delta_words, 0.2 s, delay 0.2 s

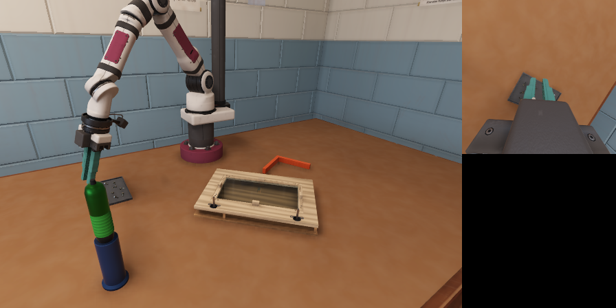R -378 342 602, -29 95 -9, -83 -20 52, 13. Camera 426, 1 40 91, 100 -2 0

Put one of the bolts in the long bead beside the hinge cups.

R left 43 down 23 away 14 tipnear 9 cw 22 tipright 6
